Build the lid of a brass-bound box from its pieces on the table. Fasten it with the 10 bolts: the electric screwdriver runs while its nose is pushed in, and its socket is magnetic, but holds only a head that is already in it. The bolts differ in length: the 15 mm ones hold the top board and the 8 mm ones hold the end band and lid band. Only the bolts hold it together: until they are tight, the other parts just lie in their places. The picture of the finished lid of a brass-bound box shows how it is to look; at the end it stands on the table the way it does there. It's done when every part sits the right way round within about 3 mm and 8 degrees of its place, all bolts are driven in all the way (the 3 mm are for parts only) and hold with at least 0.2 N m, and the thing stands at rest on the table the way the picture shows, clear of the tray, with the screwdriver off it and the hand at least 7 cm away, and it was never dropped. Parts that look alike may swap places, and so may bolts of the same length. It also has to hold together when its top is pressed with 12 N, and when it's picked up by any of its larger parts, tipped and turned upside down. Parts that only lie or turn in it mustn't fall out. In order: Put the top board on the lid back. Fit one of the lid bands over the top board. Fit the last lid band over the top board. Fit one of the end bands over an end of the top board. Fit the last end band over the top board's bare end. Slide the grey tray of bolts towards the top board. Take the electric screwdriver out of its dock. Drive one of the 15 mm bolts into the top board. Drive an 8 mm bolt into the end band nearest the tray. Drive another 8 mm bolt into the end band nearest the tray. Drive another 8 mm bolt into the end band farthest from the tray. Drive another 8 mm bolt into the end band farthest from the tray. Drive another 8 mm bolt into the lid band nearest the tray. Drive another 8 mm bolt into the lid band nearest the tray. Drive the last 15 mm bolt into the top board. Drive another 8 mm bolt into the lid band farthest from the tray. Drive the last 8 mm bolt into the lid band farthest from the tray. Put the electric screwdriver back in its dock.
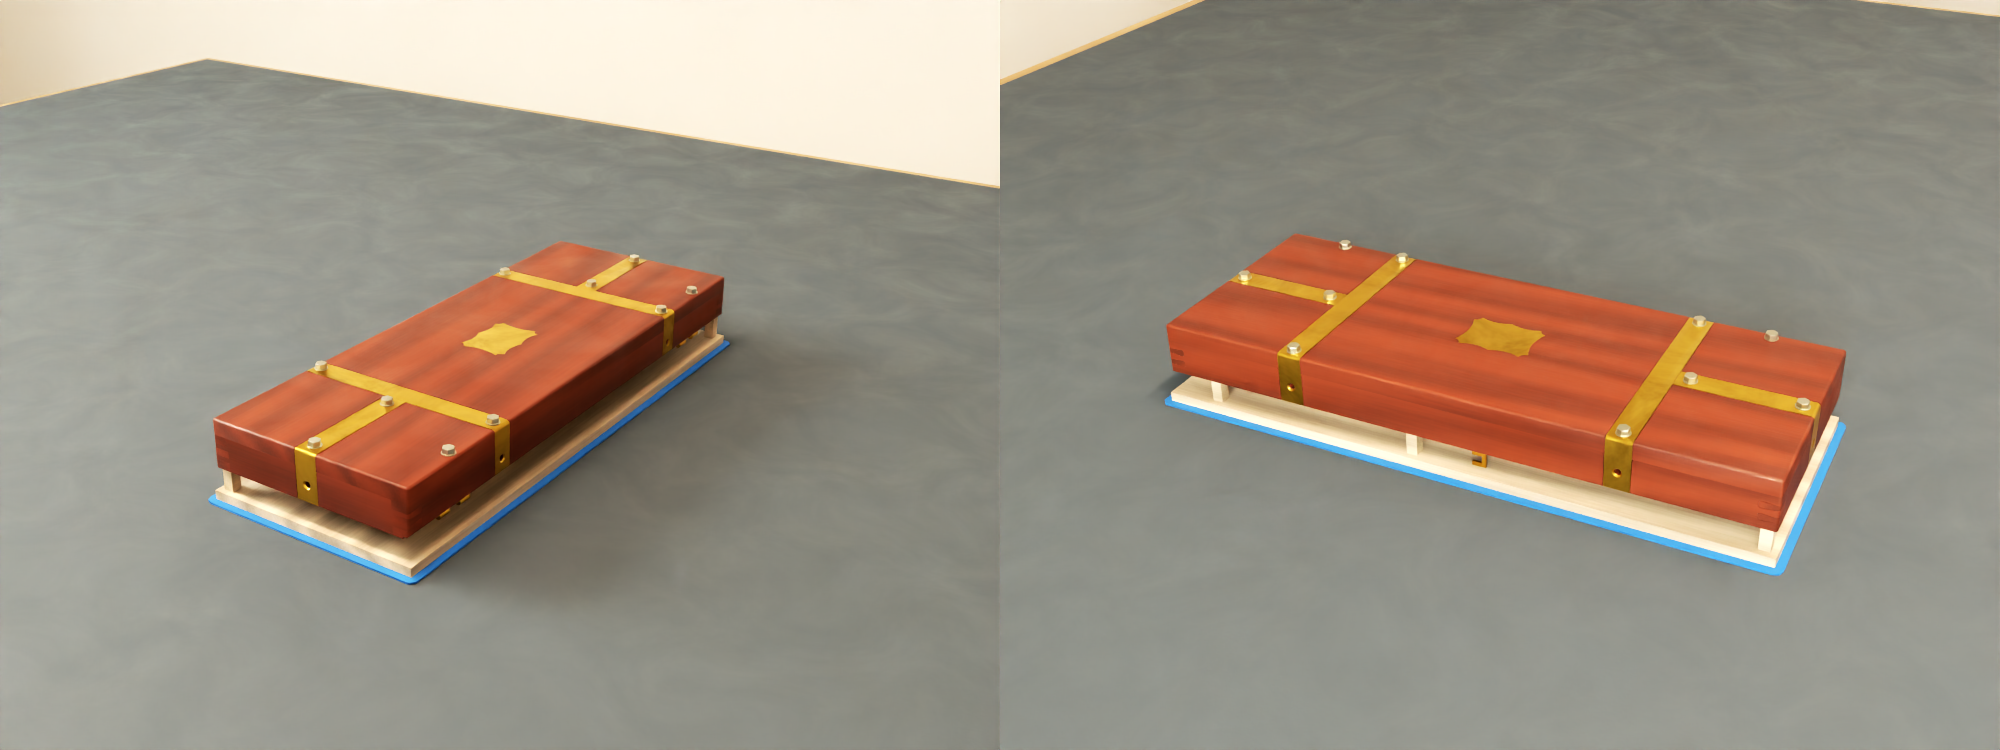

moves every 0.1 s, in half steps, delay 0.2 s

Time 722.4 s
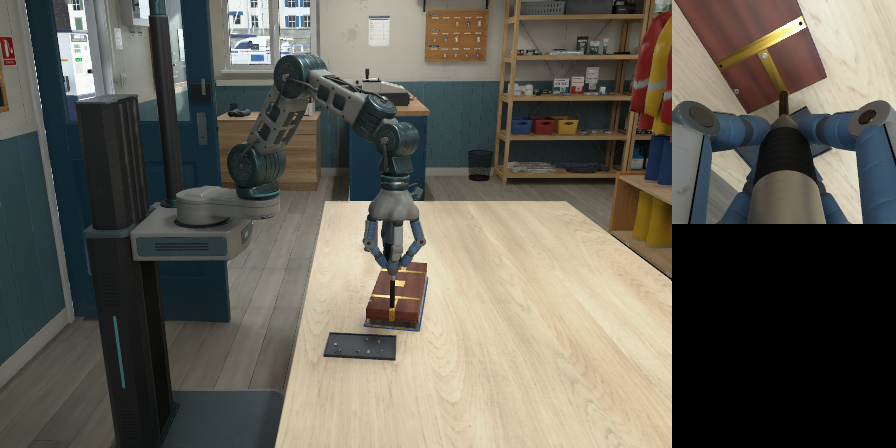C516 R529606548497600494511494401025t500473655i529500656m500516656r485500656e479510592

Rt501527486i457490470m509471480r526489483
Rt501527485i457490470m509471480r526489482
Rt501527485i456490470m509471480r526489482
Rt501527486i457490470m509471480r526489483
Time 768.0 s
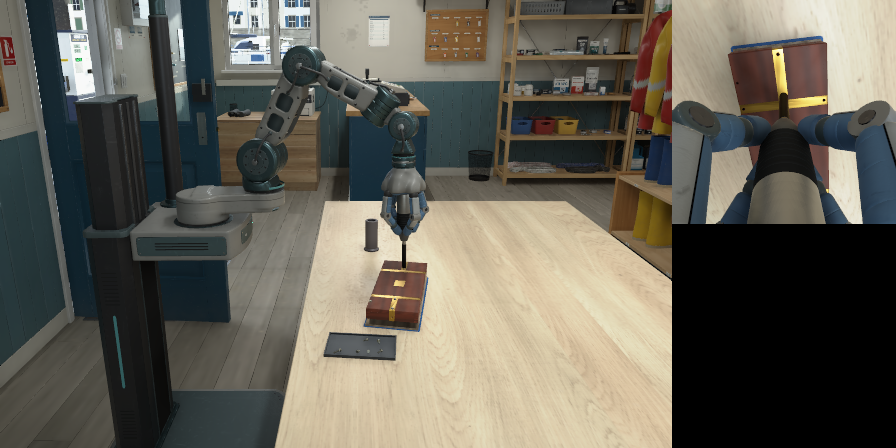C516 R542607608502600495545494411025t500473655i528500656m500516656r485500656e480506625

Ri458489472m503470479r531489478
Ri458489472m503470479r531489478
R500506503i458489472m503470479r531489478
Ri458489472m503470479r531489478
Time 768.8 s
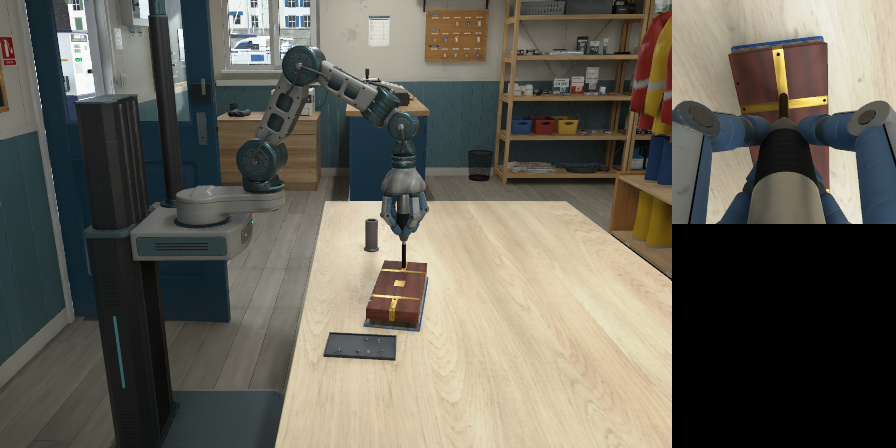C516 R542607608502600494544494411025t500473655i528500656m500516656r485500656e480506625

R500506497i458489472m503470479r531489478
Ri458489472m503470479r531489478
Ri458489472m503470479r531489478
Ri458489472m503470479r531489478
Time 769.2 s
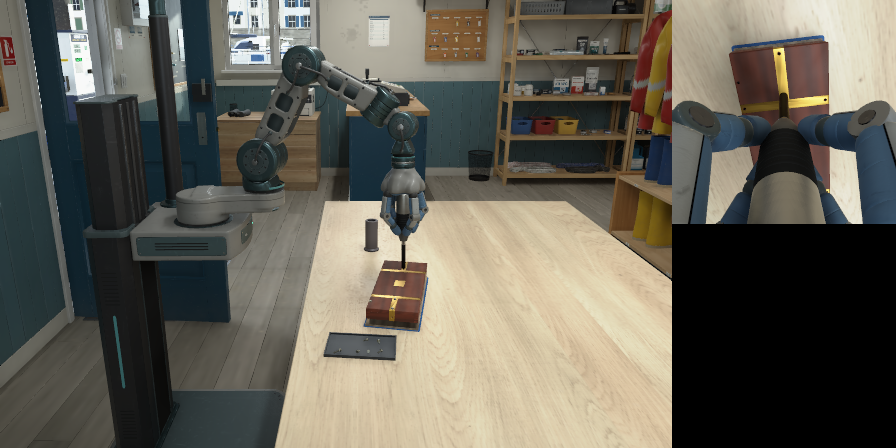C516 R542607608502600494545494411025t500473655i528500656m500516656r485500656e480506625

Ri458489472m503470479r531489478
Ri458489472m503470479r531489478
Ri458489472m503470479r531489478
Ri458489472m503470479r531489478
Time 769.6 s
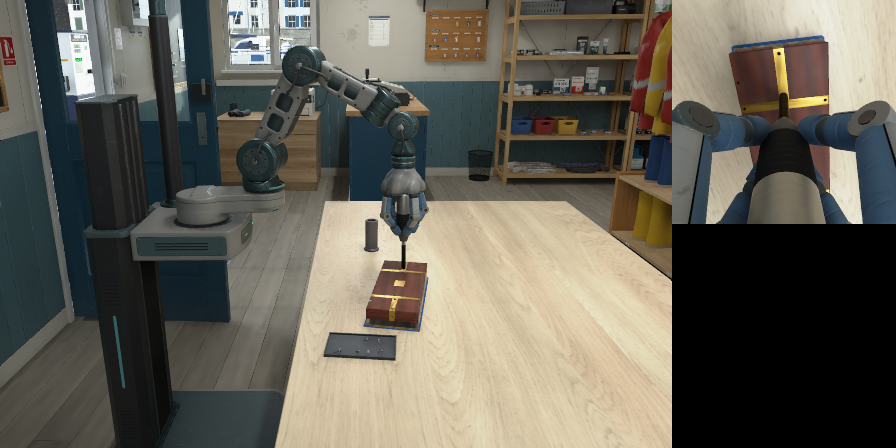C516 R542607608502600495545494411025t500473655i528500656m500516656r485500656e480506625

Ri458489472m503470479r531489478
Ri458489472m503470479r531489478
Ri458489472m503470479r531489478
R501506499i458489472m503470479r531489478
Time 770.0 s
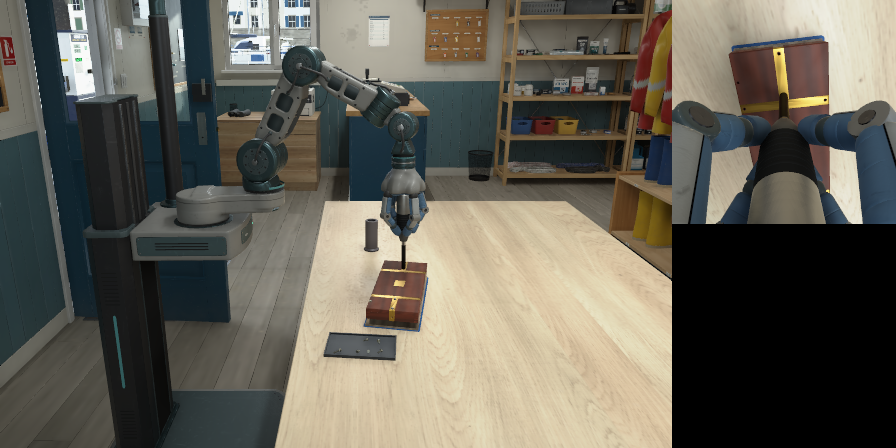C516 R542607608502600495545494411025t500473655i528500656m500516656r485500656e480506625

R503506500i458489472m503470479r531489478
Ri458489472m503470479r531489478
R501506501i458489472m503470479r531489478
Ri458489472m503470479r531489478
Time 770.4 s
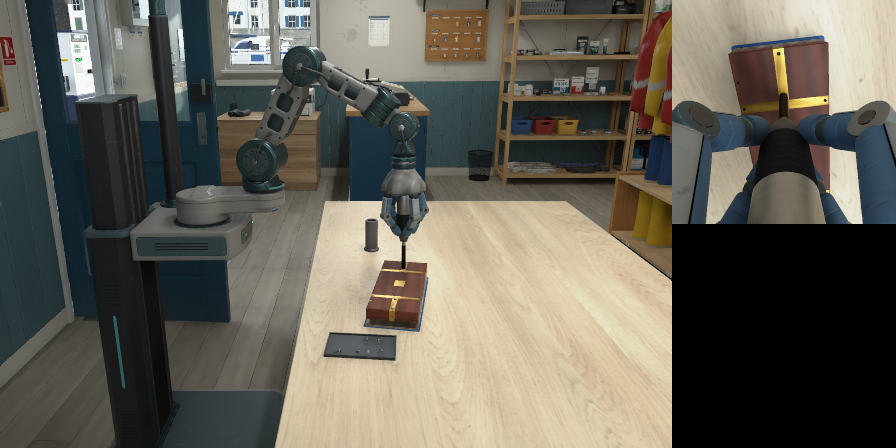C516 R542607608502600495545494411025t500473655i528500656m500516656r485500656e480506625

R500506500i458489472m503470479r531489478
Ri458489472m503470479r531489478
R500506500i458489473m503470479r531489478
Ri458489473m503470479r531490478
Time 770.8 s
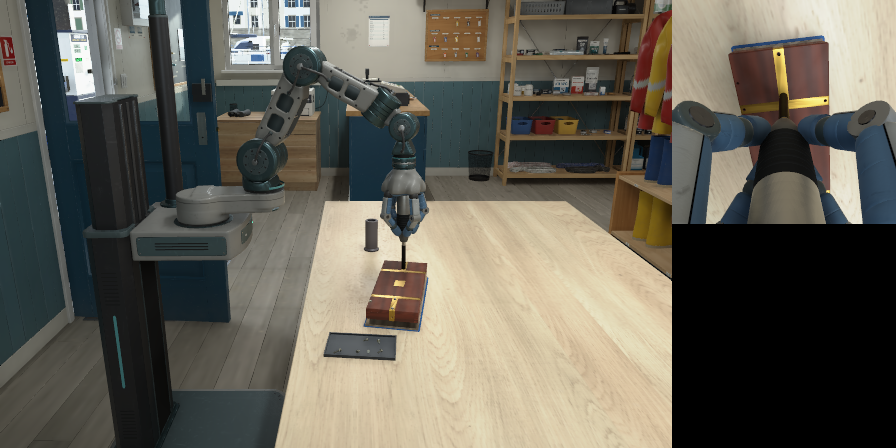C516 R542607608502600494545494411024t500473655i528500656m500516656r485500656e480506625

Ri458489473m503470479r531490478
Ri458489472m503470479r531490478
Ri458489472m503470479r531490478
Ri458489473m503470479r531490478
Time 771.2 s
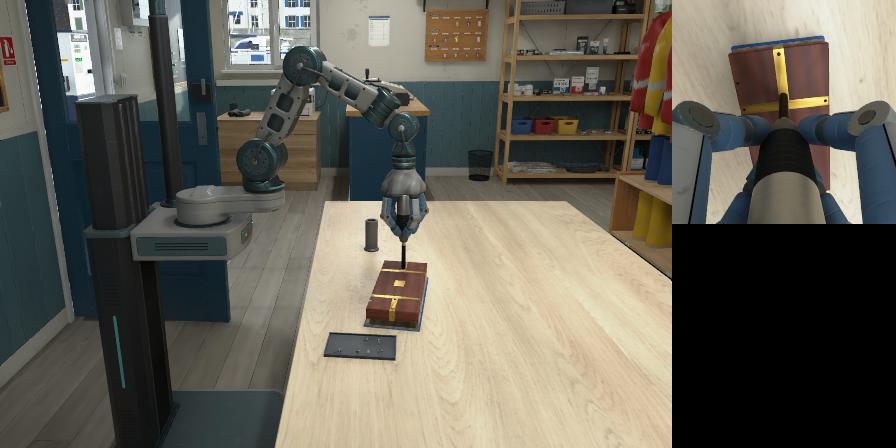C516 R542608608502600494545494411024t500473655i528500656m500516656r485500656e480506625

Ri458489473m503470479r531490478
Ri458489473m503470479r531490478
Ri458489472m503470479r531490478
Ri458489473m503470479r531490478
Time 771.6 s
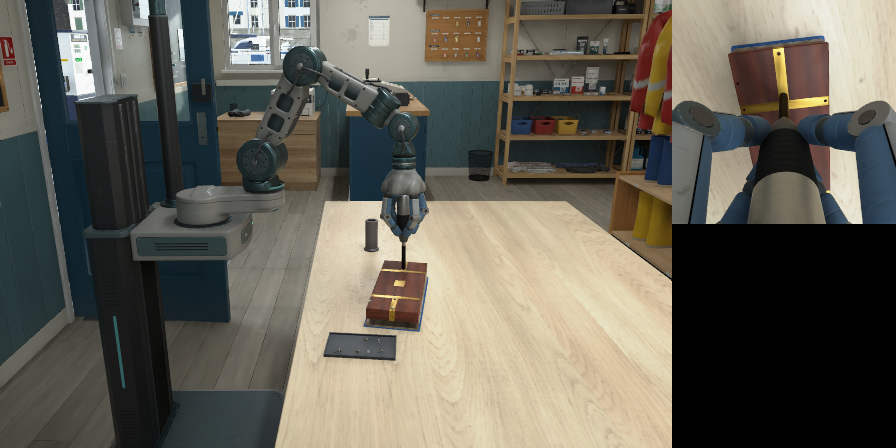C516 R542608608502600494545494411024t500473655i528500656m500516656r485500656e480506625

R500506500i458489473m503470479r531490478
Ri458489473m503470479r531490478
Ri458489473m503470479r531490478
R500506500i458489473m503470479r531490478
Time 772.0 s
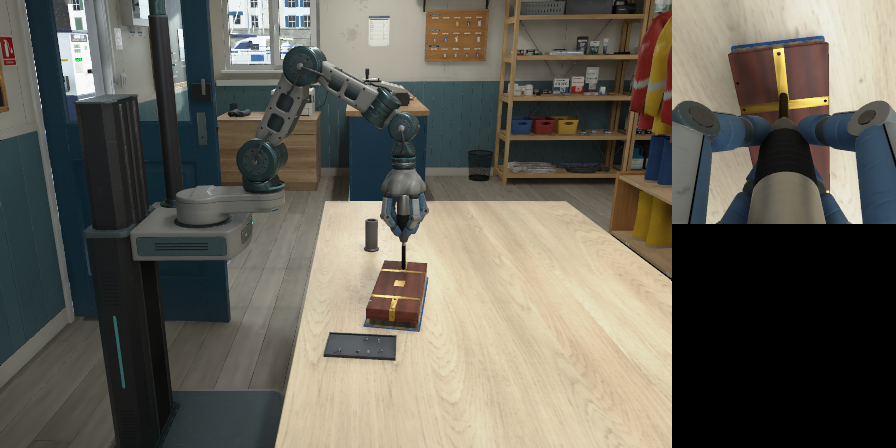C516 R542608608502600494545494411025t500473655i528500656m500516656r485500656e480506625

Ri458489473m503470479r531490478
R500508500i458489473m503470479r532490478
Ri458489473m503470479r532490478
R500506500i458489473m503470479r532490478
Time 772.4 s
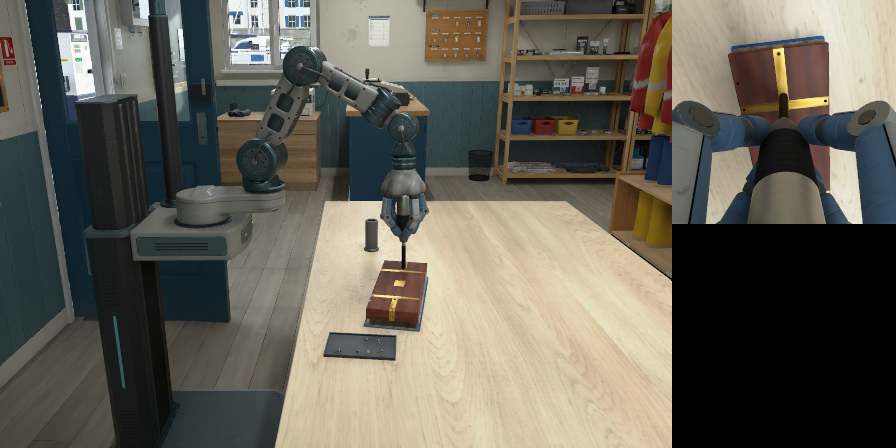C516 R542608608502600494545494411025t500473655i528500656m500516656r485500656e480506625

Ri458489473m503469479r532490478
Ri458489473m503469479r532490478
Ri458489473m503469479r532490478
Ri458489473m503470479r532490478
Ri458489473m503469479r532490478
Ri458489473m503469479r532490478
Ri458489473m503469479r532490478
R500504500i458489473m503469479r532490478
R500498500i458489473m503469479r532490478
R500494500i458489473m503469479r532490478
Ri458489473m503469479r532490478
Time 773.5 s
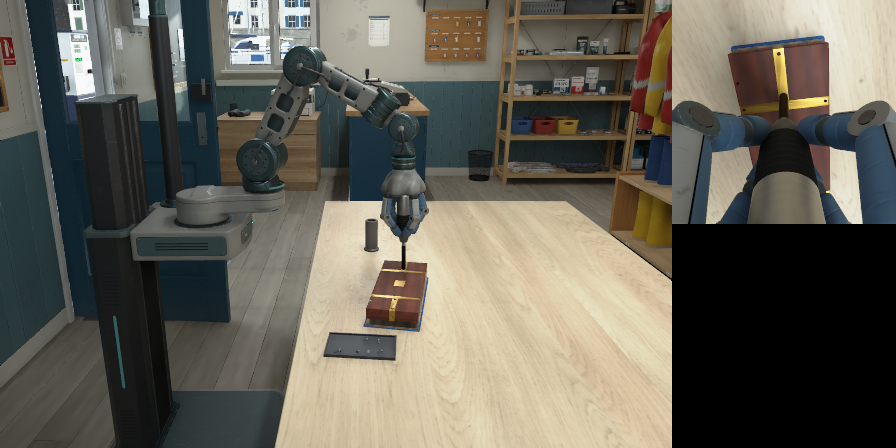C516 R542607608502600494545494411025t500473655i528500656m500516656r485500656e480506625

Ri458489472m503469478r532490477
R500506500i458489472m503469479r532490478
R500510500i458489473m503469479r532490478
R500512500i458489473m503469479r532490478
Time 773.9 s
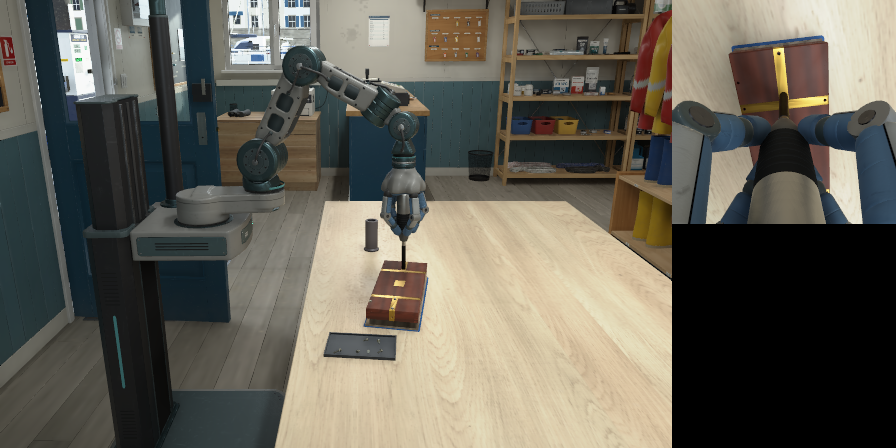C516 R542607608502600494545494411025t500473655i528500656m500516656r485500656e480506625

Ri458489472m503469479r532490478
Ri457489471m503469479r532490478
Ri458489473m503469479r532490478
R500500500i458489473m503469479r532490478
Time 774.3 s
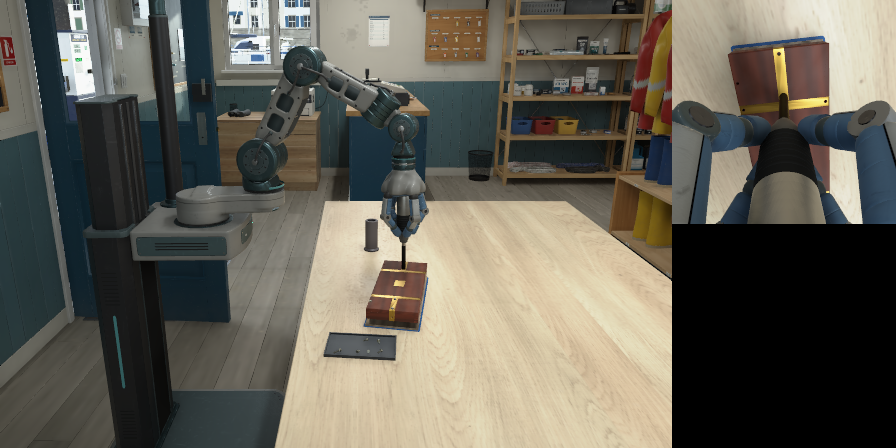C516 R542608608502600494545494411025t500473655i528500656m500516656r485500656e480506625

R500494500i458489473m502469479r532490478
R500492500i458489473m502469479r532490478
R500492500i458489472m502469478r532490477
R500490500i458489472m502469479r532490478
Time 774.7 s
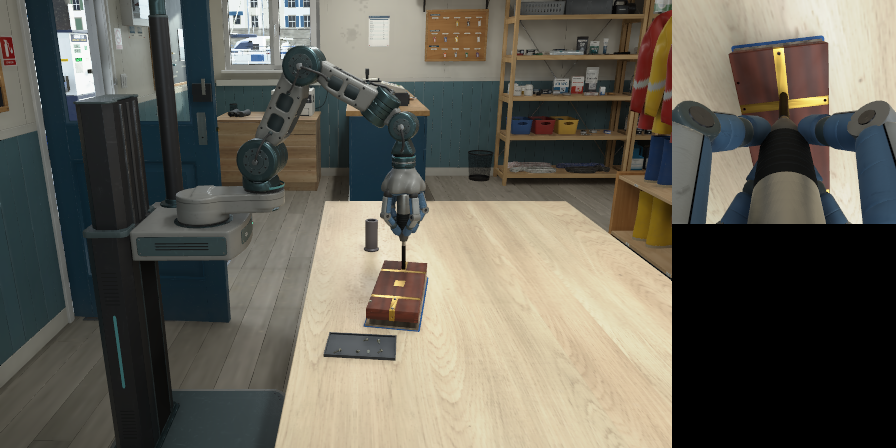C516 R542607608502600494545494411025t500473655i528500656m500516656r485500656e480506625

R500488500i458489472m502469479r532490478
Ri458489472m502469479r532490478
R500496500i458489472m502469478r532490477
Ri458489472m502469478r532490477
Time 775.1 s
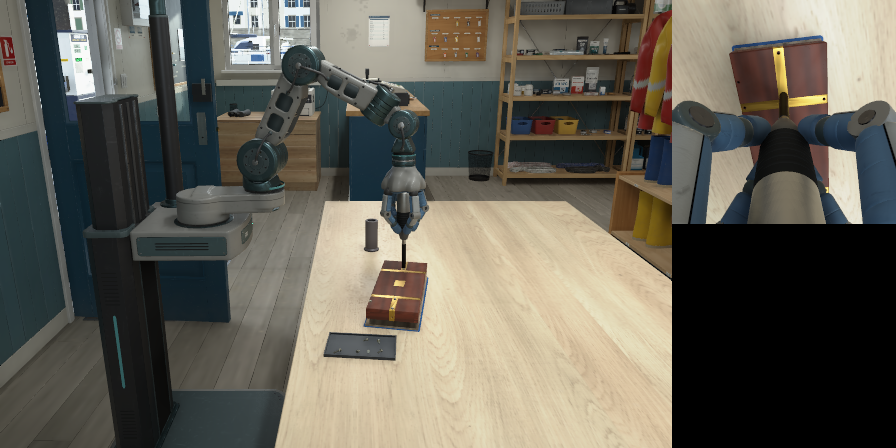C516 R542606608502600494545494411025t500473655i528500656m500516656r485500656e479505625

Ri458489472m502469478r532490477
Ri458489472m502469478r532490477
Ri458489472m502469478r532490477
Ri458489472m502469478r532490477
Ri458489472m502469478r532490477
Ri458489472m502469478r532490477
Ri458489472m502469478r532490477
R500494500i458489472m502469478r532490477
R500484500i458489472m502469478r532490477
R500476500i458489472m502469478r532490477
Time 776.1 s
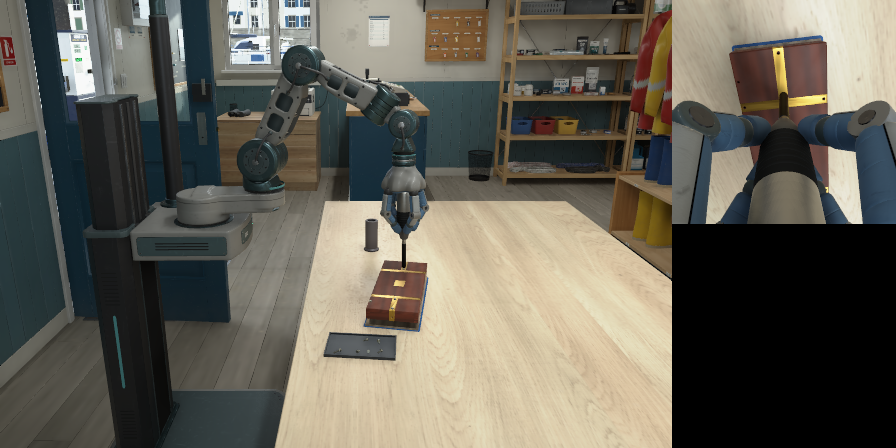C516 R542605608502600494545494411025t500473655i528500656m500516656r485500656e479505625

R499472501i458489472m502469478r532490477
R497476500i458489472m502469478r532490477
Ri458489472m502469478r532490477
Ri458489472m502469478r532490477
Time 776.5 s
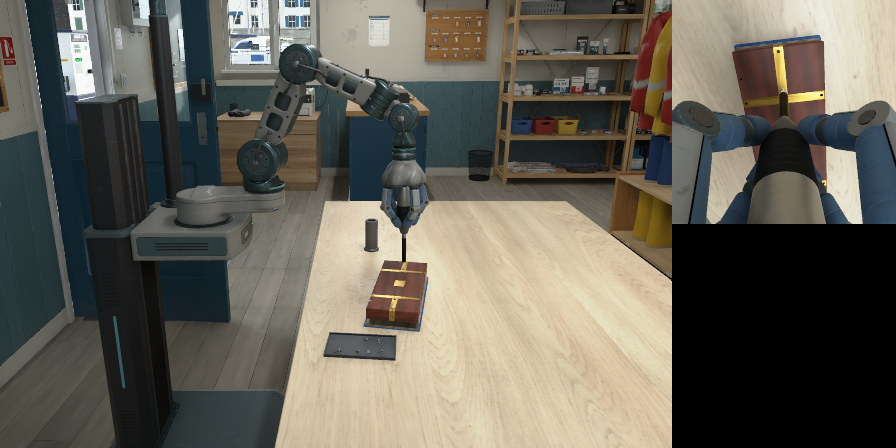C516 R542601608502600494545494411025t500473655i528500656m500516656r485500656e477504626

R500498500i458489472m502469478r532490477
Ri458489472m502469478r532490477
Ri458489472m502469478r532490477
Ri458489472m502469478r532490477
Ri458489472m502469478r532490477
Ri458489472m502469478r532490477
Ri458489472m502469478r532490477
Ri458489472m502469478r532490477
Ri458489472m502469478r532490477
Rt500528485i458489472m502469478r532490477
Ri458489472m502469478r532490477
Ri458489472m502469478r532490477
Ri458489472m502469478r532490477
Ri458489472m502469478r532490477
Ri458489472m502469478r532490477
Ri458489472m502469478r532490477
Ri458489472m502469478r532490477
Ri458489472m502469478r532490477
Ri458489472m502469478r532490477
Ri458489472m502469478r532490477
Ri458489472m502469478r532490477
Ri458489472m502469478r532490477
Ri458489472m502469478r532490477
Ri458489472m502469478r532490477
Ri458489472m502469478r532490477
Ri458489472m502469478r532490477
Ri458489472m502469478r532490477
Ri458489472m502469478r532490477
Ri458489472m502469478r532490477
Ri458489472m502469478r532490477
Ri458489472m502469478r532490477
Ri458489472m502469478r532490477
Ri458489472m502469478r532490477
Ri458489472m502469478r532490477
Ri458489472m502469478r532490477
Ri458489472m502469478r532490477
Ri458489472m502469478r532490477
Ri458489472m502469478r532490477
Ri458489472m502469478r532490477
Ri458489472m502469478r532490477
Ri458489472m502469478r532490477
Ri458489472m502469478r532490477
Ri458489472m502469478r532490477
Ri458489472m502469478r532490477
Ri458489472m502469478r532490477
Ri458489472m502469478r532490477
Ri458489472m502469478r532490477
Ri458489472m502469478r532490477
Ri458489472m502469478r532490477
Ri458489472m502469478r532490477
Ri458489472m502469478r532490477
Ri458489472m502469478r532490477
Ri458489472m502469478r532490477
Ri458489472m501469478r533490477
Ri458489472m501469478r533490477
Ri458489472m501469478r533490477
Ri458489472m501469478r532490477
Ri458489472m501469478r532490477
Ri458489472m501469478r533490477
Ri458489472m501469478r533490477
Ri458489472m501469478r533490477
Ri458489472m501469478r533490477
Ri458489472m501469478r533490476
Ri458489472m501469478r533490476
Ri458489472m501469478r533490476
Ri458489472m501469478r533490477
Ri458489472m501469478r533490477
Ri458489472m501469478r533490476
Ri458489472m501469478r533490476
Ri458489472m501469478r533490476
Ri458489472m501469478r533490476
Ri458489472m501469478r533490476
Ri458489472m501469478r533490476
R499496499i458489472m501469478r533490476
R495498486i458489472m501469478r533490476
R488500467500496500500i458489472m501469478r533490476
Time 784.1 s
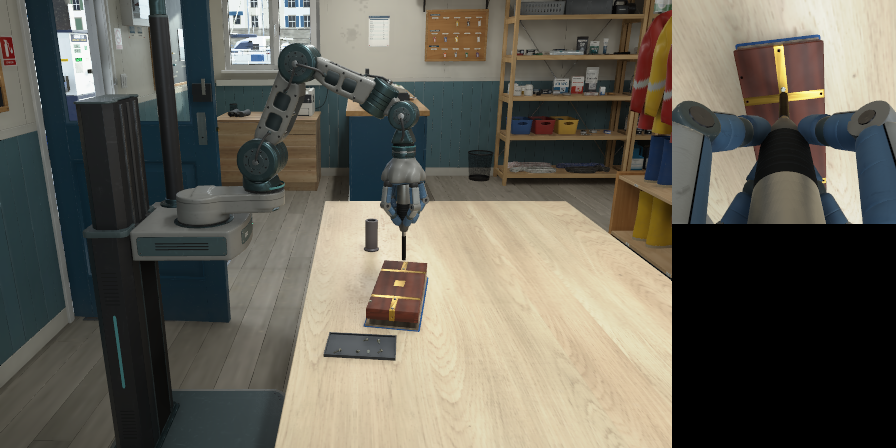C516 R542600608502600494545494411025t500473655i528500656m500516656r485500656e477504626

R480498440500494500500i458489472m501469478r533490476
R470498421500492500500i458489472m501469478r533490476
R469498411500490500500i458489472m501469478r533490476
R469502408500490500500i458489472m501469478r533490476
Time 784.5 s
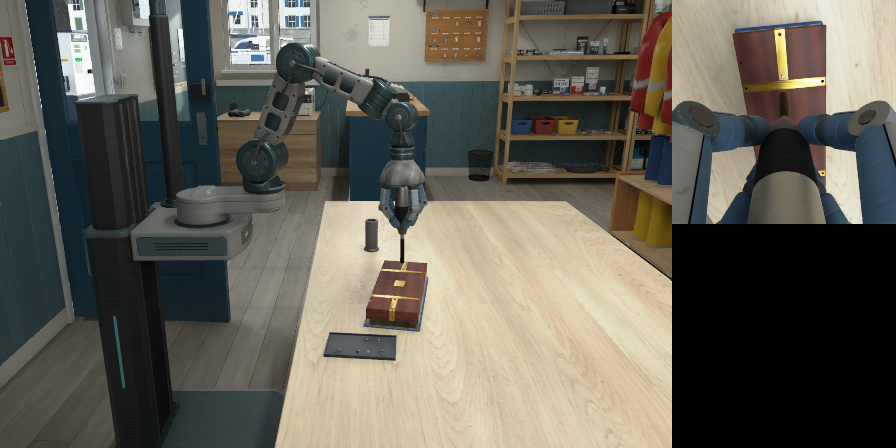C516 R539601599502600494547494412025t500473655i528500656m500516656r485500656e475504621

R469504408499490501500i458489472m501469478r533490476
R468502410499490501500i458489472m501469478r533490476
R468500410500490500500i458489472m501469478r533490476
R468500407500490500500i458489472m501469478r533490476
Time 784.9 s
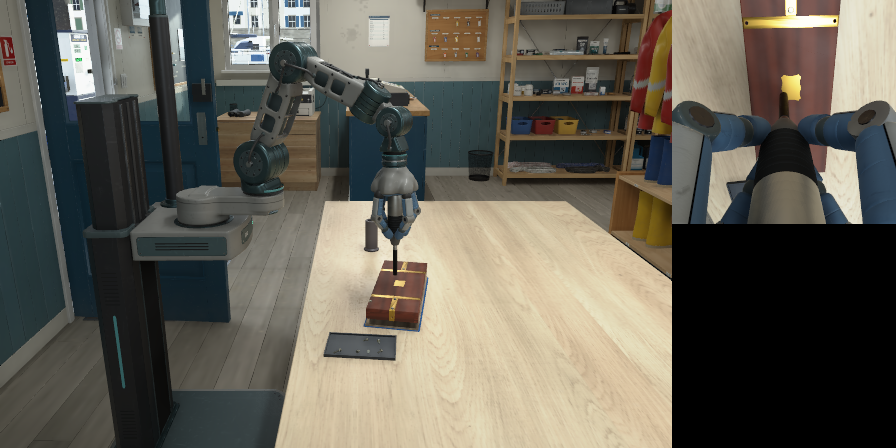C516 R532602579502600494554494416025t500473655i528500656m500516656r485500656e473504611

R468500404499490501500i458489472m501469478r533490476
R469498405499490501500i458489472m501469478r533490476
R468498407500490500500i458489472m501469478r533490476
R468500407500490500500i458489472m501469478r533490476
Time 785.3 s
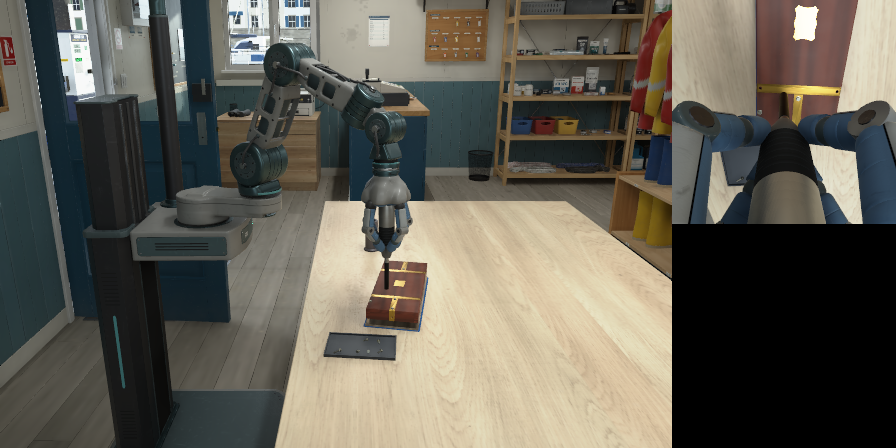C516 R526602559502600494560494420025t500473655i528500656m500516656r485500656e472505600

R468502407500490500500i458489473m501469478r533490477
R469502405500490500500i458489473m501469478r533490477
R469500405499490501500i458489472m501469478r533490476
R469502408499490501500i458489472m501469478r533490476
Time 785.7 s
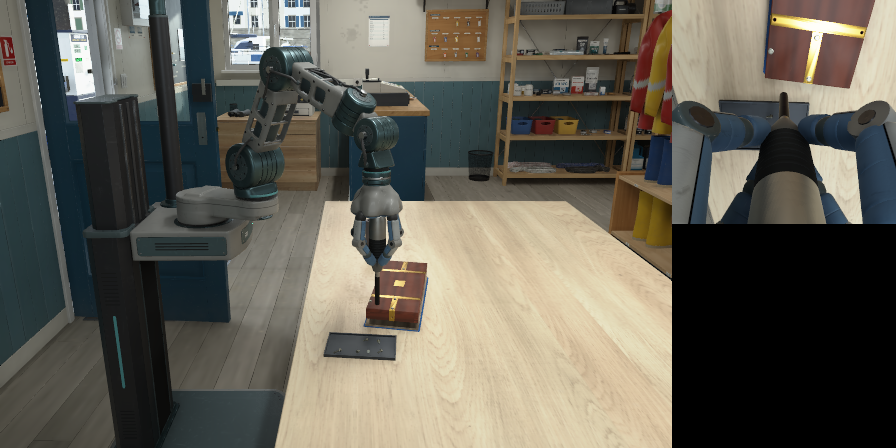C516 R519603540502600495566495425025t500473655i528500656m500516656r485500656e471508587

R473508418500492500500i458489472m501469478r533490476
R477516431500494500500i458489473m501469478r533490477
R486526458i458489473m501469478r533490477
R495532486i458489472m501469478r533490476
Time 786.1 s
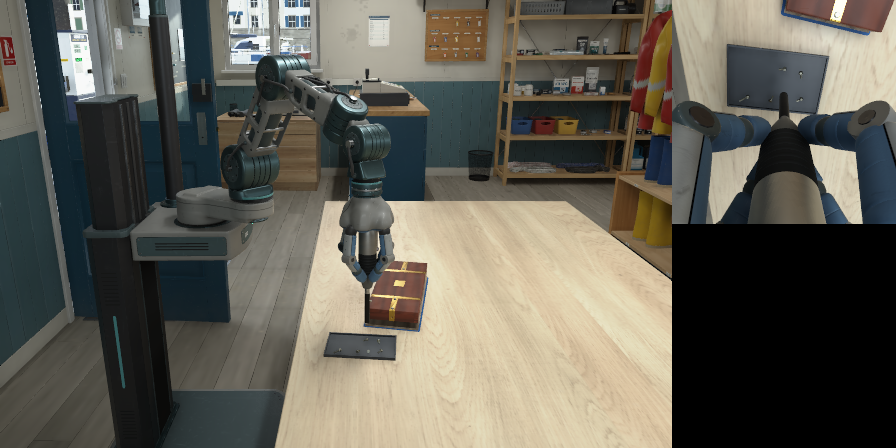C516 R513604521502600495571495430024t500473655i528500656m500516656r485500656e470512575

R500522500i458489472m501469478r533490476
Ri458489472m501469478r533490476
Ri458489472m501469478r533490476
Ri458489472m501469478r533490476
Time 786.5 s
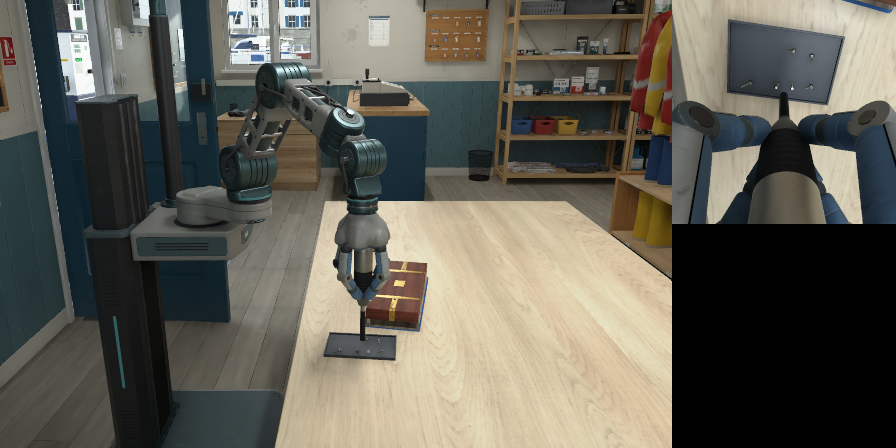C516 R512610517502600495572495431024t500473655i528500656m500516656r485500656e471514572

R500496500500498500500i458489472m501469478r533490476
Ri458489472m501469478r533490476
Ri458489472m501469478r533490476
R499498501i458489472m501469478r533490476
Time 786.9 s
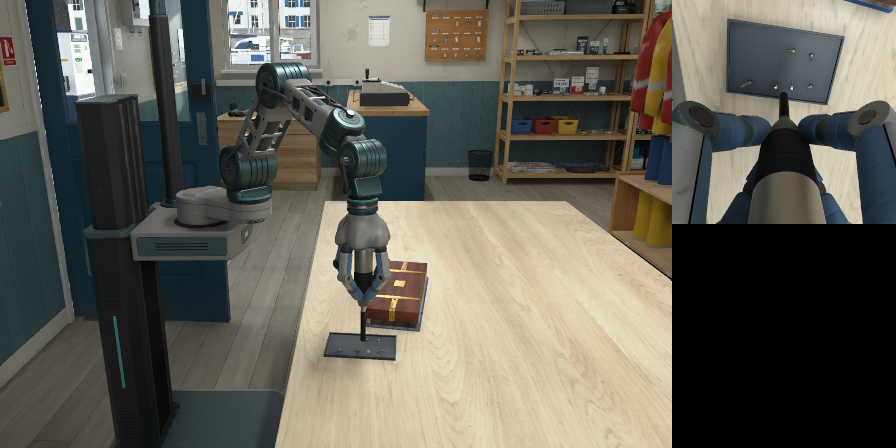C516 R512610517502600495572495431024t500473655i528500656m500516656r485500656e471514572

Ri458489472m501469478r533490476
Ri458489472m501469478r533490476
Ri458489472m501469478r533490476
Ri458489472m501469478r533490476
Ri458489472m501469478r533490476
Ri458489472m501469478r533490476
Ri458489472m501469478r533490476
Ri458489472m501469478r533490476
Ri458489472m501469478r533490476
Ri458489472m501469478r533490476
Ri458489472m501469478r533490476
Ri458489472m501469478r533490476
Ri458489472m501469478r533490476
Ri458489472m501469478r533490476
Ri458489472m501469478r533490476
Ri458489472m501469478r533490476
Ri458489472m501469478r533490476
Ri458489472m501469478r533490476
Ri458489472m501469478r533490476
Ri458489472m501469478r533490476
Ri458489472m501469478r533490476
Ri458489472m501469478r533490476
Ri458489472m501469478r533490476
Ri458489472m501469478r533490476
Ri458489472m501469478r533490476
Ri458489472m501469478r533490476
R501498501500498500500i458489472m501469478r533490476
R506506500500486500500i458489472r533490476
R510512499500472500500i458489472r533490476
R511516500500466500500i458489472r533490476
R511516503500464500500i458489472r533490476
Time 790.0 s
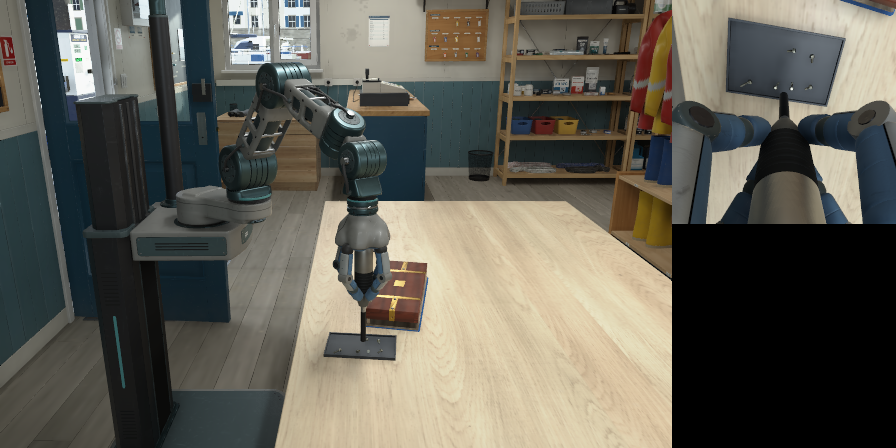C516 R513611517502600495577495436024t500473655i528500656m500516656r485500656e471515571

R511516503500470500500i458489472r533490476
R507514502500476500500i458489472r533490476
R503512500i458489472r533490476
R504508502500496497500i458489472r533490476
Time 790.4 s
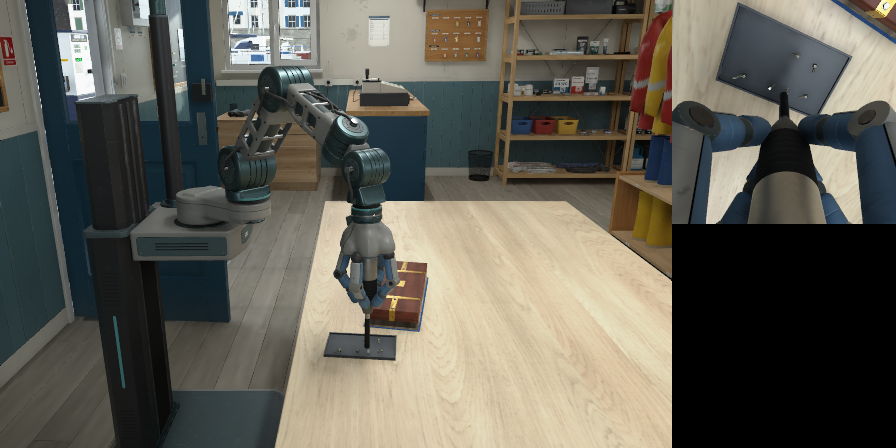C516 R515615518503600495590495456024t500473655i528500656m500516656r485500656e473517570

R512504508i458489472r533490476
R519504515500500500500i458489472r533490476
R525502518i458489472r533490476
R526502519i458489472r533490476
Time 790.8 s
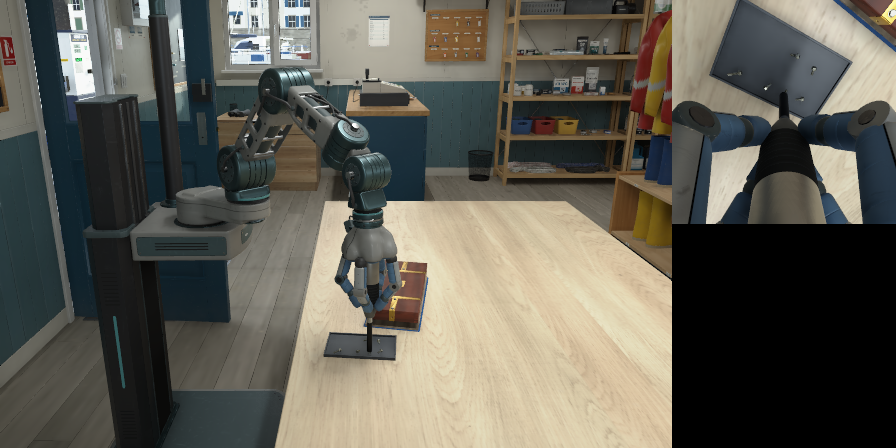C516 R517616518504600495591494460024t500473655i528500656m500516656r485500656e474517570

R522504518500506500500i458489472r533490476
R516504518500514500500i458489472r533490476
R511502515501524499500i458489472r533490476
R504502513501532499500i458489472r533490476
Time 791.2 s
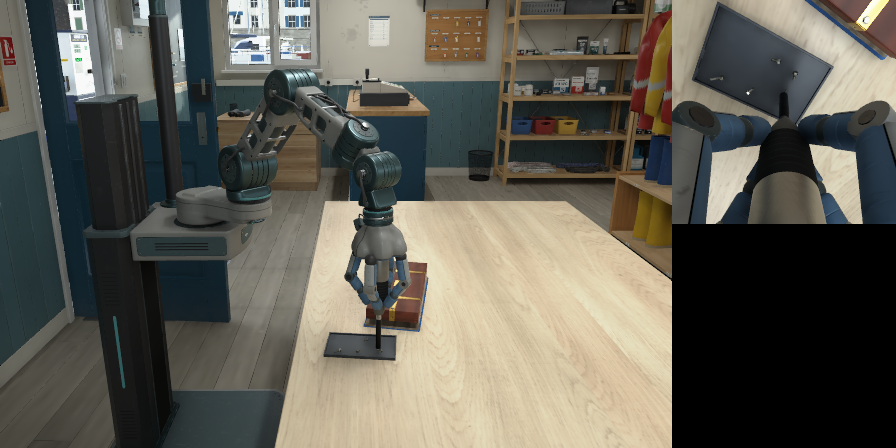C516 R522617522503600495590495457024t500473655i528500656m500516656r485500656e477518572

R502502511500538500500i458489472r533490476
R502502511500538500500i458489472r533490476
R505502512501538499500i458489472r533490476
R502502511503538500500i458489472r533490476
